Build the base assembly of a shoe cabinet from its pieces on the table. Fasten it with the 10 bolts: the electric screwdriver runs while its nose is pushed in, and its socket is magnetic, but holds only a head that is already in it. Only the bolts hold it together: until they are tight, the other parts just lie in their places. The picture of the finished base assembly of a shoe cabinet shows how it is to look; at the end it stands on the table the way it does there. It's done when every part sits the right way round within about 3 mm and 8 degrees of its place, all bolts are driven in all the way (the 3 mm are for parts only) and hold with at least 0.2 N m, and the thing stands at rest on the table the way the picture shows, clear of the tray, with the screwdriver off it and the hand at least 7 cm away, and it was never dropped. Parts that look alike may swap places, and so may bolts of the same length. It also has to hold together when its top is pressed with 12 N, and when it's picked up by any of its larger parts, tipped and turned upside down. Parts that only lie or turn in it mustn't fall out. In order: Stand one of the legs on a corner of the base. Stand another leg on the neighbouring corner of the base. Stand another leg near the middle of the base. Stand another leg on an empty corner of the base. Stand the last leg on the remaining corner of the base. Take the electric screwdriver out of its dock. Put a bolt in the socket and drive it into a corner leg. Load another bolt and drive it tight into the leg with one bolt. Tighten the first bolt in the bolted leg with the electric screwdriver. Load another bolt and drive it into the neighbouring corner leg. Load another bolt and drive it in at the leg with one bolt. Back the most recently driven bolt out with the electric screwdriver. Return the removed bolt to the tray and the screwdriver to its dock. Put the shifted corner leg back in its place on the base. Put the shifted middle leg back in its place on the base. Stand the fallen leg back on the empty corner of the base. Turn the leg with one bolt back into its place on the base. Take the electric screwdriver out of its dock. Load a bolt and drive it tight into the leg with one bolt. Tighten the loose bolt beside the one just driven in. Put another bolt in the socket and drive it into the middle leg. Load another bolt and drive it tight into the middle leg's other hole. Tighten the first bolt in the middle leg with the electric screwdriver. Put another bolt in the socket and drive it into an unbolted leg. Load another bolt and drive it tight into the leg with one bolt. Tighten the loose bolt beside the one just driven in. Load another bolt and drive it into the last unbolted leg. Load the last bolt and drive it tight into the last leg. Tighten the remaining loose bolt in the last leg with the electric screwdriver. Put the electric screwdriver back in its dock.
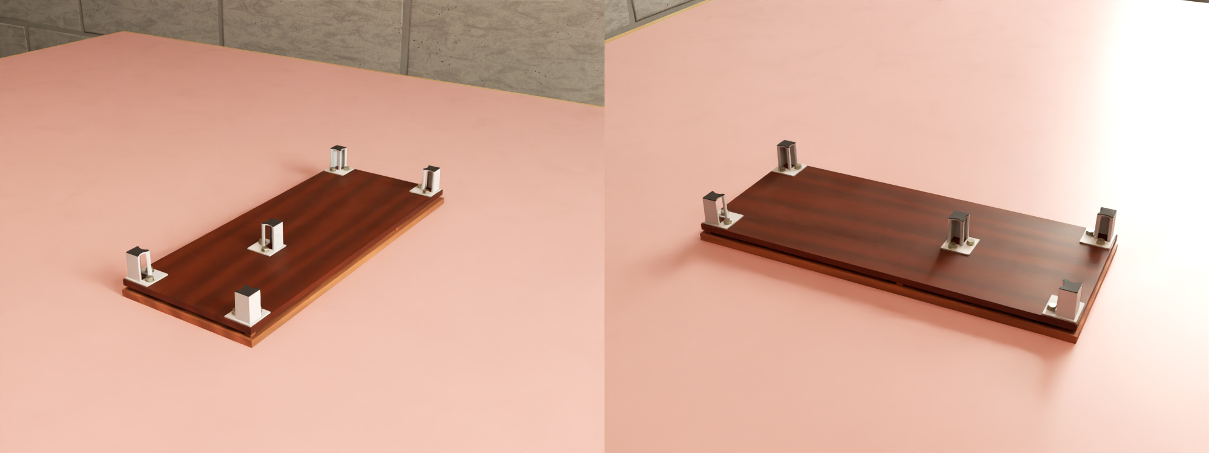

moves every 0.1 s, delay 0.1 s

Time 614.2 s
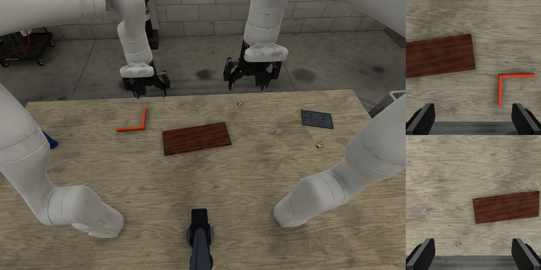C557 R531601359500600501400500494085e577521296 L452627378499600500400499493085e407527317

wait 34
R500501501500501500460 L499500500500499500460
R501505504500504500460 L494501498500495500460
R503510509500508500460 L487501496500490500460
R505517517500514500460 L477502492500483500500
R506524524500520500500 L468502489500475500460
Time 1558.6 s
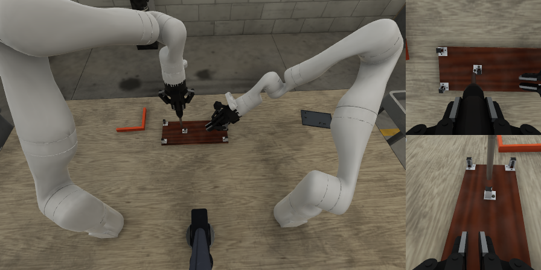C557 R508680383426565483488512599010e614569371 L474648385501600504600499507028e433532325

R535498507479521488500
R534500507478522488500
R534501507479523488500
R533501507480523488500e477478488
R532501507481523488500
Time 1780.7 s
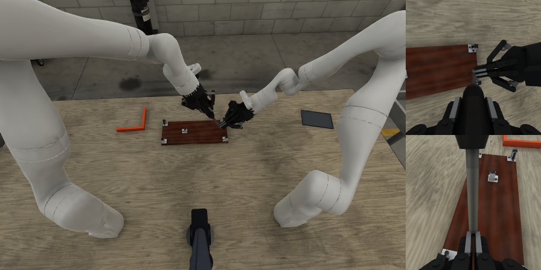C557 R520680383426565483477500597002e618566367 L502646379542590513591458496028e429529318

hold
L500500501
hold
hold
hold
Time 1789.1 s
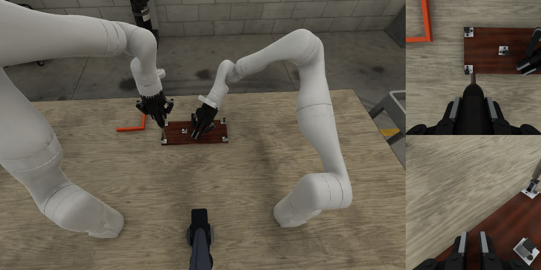C557 R489688375453562437420500560013e574588389 L456647371501600504600499506028e425525309

R500505500
R501503500
R501503500500500500500 L500499500
hold
hold
hold
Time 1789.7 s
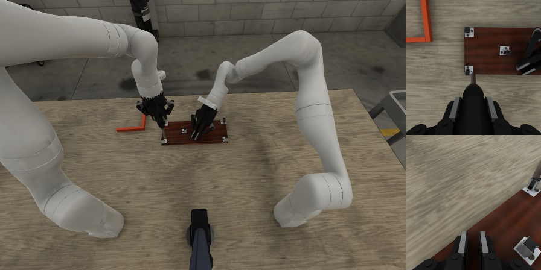C557 R489690375453562437420499560013e574589389 L456648371501600504600499506028e425525309

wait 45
L500500500
L500501499
L500504499
L499506499
L498508500
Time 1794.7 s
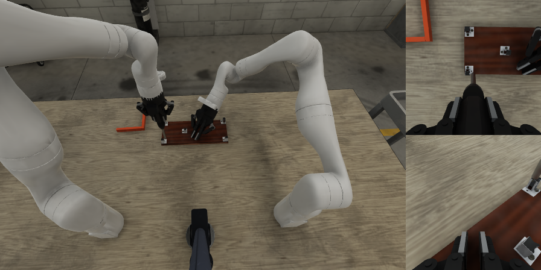C557 R489690375453562437420499560013e574589389 L456649371501600504600499506028e425525309

L498508500
L498508499
L498506500
L498504500
L499502500
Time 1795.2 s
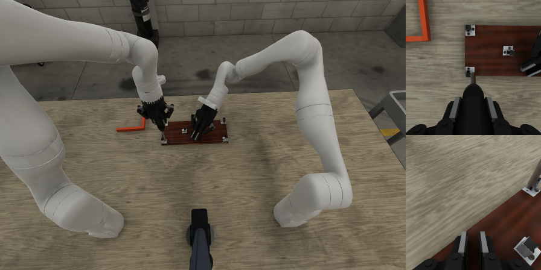C557 R489690375453562437420499560013e574589389 L455654370501600504600499506028e426526311

L500501500
L501501500
L501501500
L500501500
hold
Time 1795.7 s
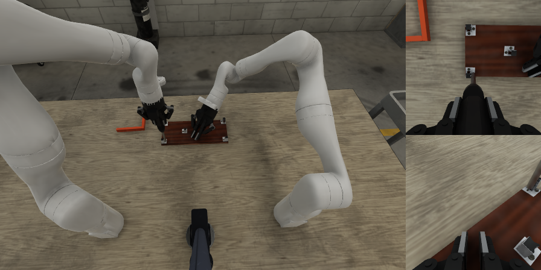C557 R489690375453562437420499560013e574589389 L455655370501600504600499506028e427526312

L499500500
L498500500
L498500500
L499499500
L500499499
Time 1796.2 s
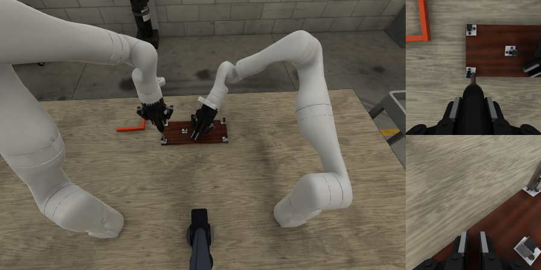C557 R489690375453562437420499560013e574589389 L455655370501600504600499506028e426526312

L501499499
L502499500
L501499501
L500500501
hold
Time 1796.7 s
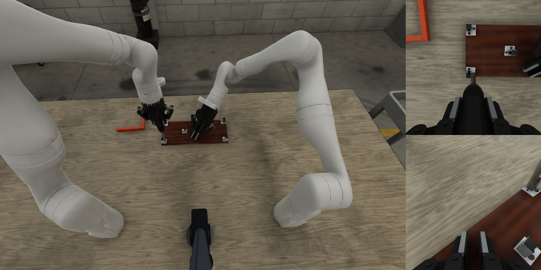C557 R489690375453562437420499560013e574589389 L455655370501600505600499506028e426526312

L499501500
L500501500
L500501500
hold
hold
